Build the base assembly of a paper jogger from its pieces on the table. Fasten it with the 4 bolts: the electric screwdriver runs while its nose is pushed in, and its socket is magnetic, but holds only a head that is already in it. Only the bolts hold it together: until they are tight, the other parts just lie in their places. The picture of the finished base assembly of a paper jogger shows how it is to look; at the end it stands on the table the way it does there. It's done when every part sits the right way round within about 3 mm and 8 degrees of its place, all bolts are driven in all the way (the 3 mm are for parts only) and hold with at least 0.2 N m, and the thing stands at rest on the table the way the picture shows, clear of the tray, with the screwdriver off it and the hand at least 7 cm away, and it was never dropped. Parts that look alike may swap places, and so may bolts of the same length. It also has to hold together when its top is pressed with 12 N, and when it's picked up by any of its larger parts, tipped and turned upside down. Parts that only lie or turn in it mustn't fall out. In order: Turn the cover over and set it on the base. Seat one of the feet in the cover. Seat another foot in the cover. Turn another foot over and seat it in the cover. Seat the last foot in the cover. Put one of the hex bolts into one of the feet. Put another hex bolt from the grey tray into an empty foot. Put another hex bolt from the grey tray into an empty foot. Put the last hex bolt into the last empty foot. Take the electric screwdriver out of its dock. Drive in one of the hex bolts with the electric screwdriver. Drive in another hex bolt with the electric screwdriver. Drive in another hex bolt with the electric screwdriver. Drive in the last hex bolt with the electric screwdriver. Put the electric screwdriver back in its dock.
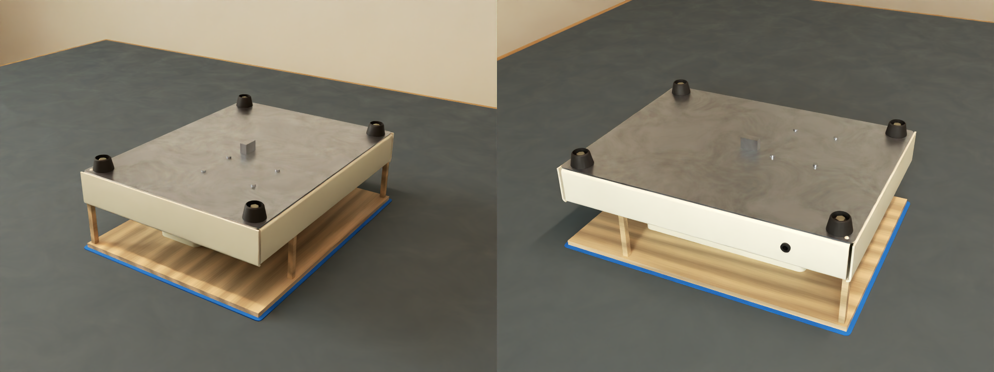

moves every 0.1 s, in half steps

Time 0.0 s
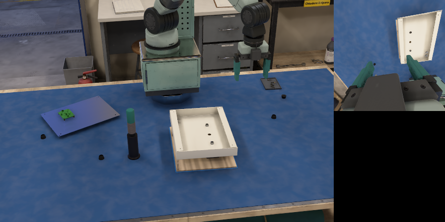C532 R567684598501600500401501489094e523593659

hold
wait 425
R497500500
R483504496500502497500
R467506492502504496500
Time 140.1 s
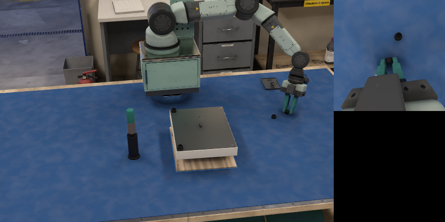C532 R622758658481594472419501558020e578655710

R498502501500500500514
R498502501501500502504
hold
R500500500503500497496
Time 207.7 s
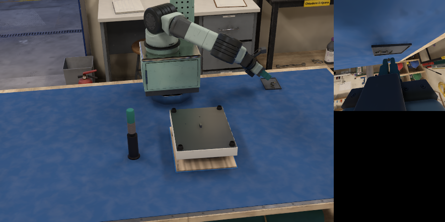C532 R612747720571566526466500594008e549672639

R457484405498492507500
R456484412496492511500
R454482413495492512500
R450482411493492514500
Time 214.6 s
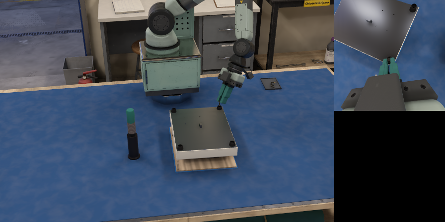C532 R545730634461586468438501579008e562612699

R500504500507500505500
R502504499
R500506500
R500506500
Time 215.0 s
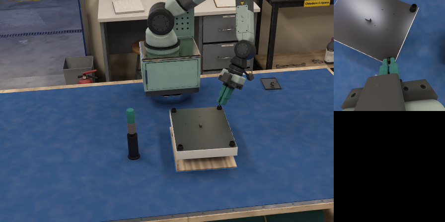C532 R546731634459586471438497578008e562613697

R500504500
R500502500
R500502500
hold
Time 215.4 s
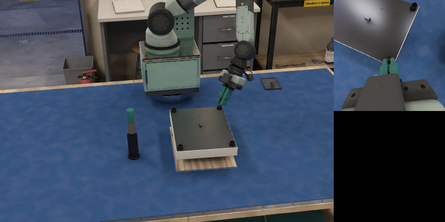C532 R545731634459586471438497579008e563613697

hold
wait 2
Re504504507
hold
hold
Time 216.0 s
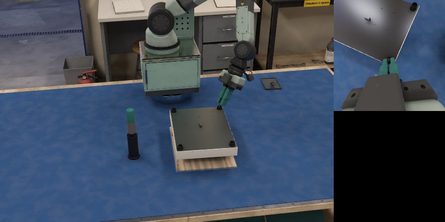C532 R546731634459586471438497578008e563614698

hold
R500504500
R500506500
R500500500
hold
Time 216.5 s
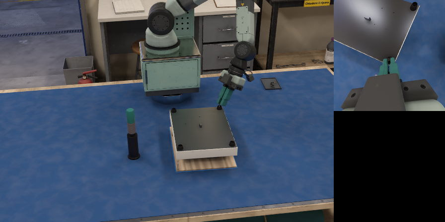C532 R546732634459586471438497578008e563614698

hold
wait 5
R500498500
hold
R498500501500500497500
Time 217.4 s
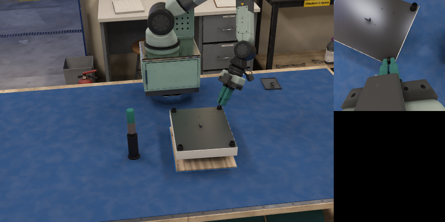C532 R546731634459586471438497578008e563614698

hold
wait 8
R500502500
R500506500
R501506502
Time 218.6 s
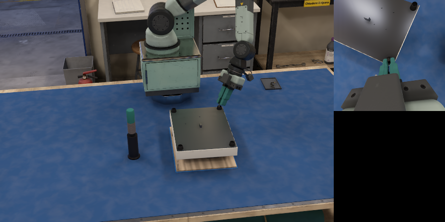C532 R545732634460587471438498579008e563614697

R500500500
hold
hold
hold
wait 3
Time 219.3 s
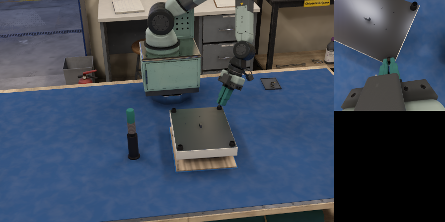C532 R545732634460587471438498579008e563613697

R500496500
R500490500
R500488500
R500490500
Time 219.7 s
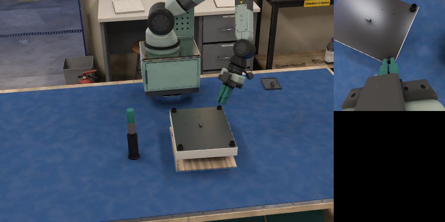C532 R545730634460587471438498578008e562612698

hold
hold
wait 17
R500502500497500500500
R501504502493500498500
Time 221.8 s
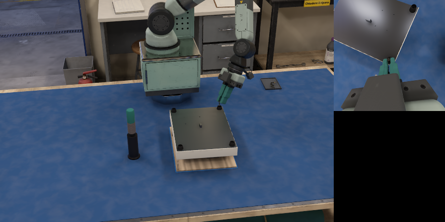C532 R545730634460587469438499579008e562612698

R500506503493500498500
R500506500
R500504500
R500504500
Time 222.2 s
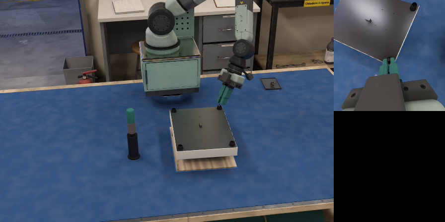C532 R545731634461586467438502579008e563614700

R500504500
R502504499
hold
hold
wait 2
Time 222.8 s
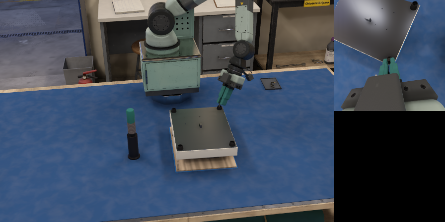C532 R546731634461586467438502579008e563614700

Re505506512
hold
hold
hold
hold
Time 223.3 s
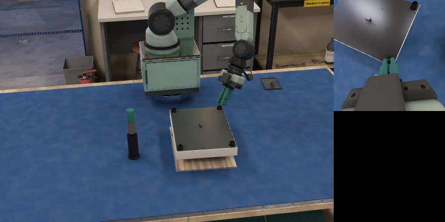C532 R546731634461586467438502579008e564615701

R500504500
R500508500
R501506502
R501504502
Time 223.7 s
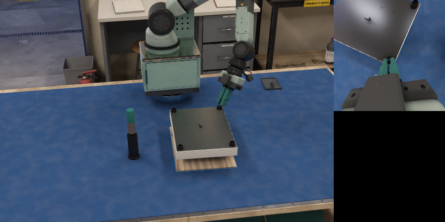C532 R546732634461586467438502579008e565616701

R501504502
hold
R500502500500500503500
R500500500500500503509
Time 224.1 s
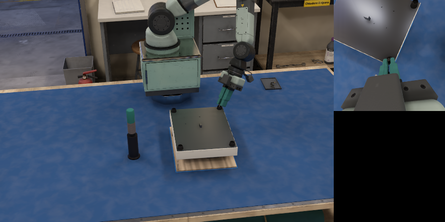C532 R546733634460586467438501579008e565617701

R500500500500500500500
hold
hold
hold
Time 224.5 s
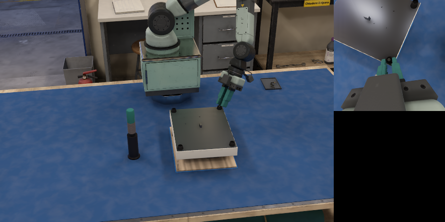C532 R546733634460586467438501579017e565617701

hold
hold
hold
hold
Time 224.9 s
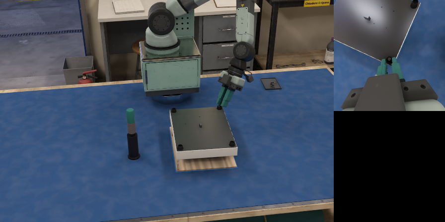C532 R546733634460586467438501579017e565617701

Re506510513
hold
hold
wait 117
R500498500
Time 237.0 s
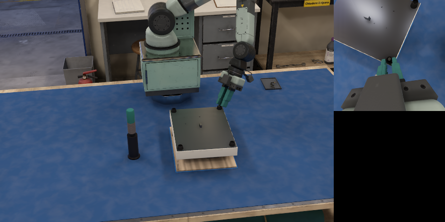C532 R546733634460586467438501579017e566618703

R498488501
R503478503502496499500
R513478510505478496500
R524484519508460491500
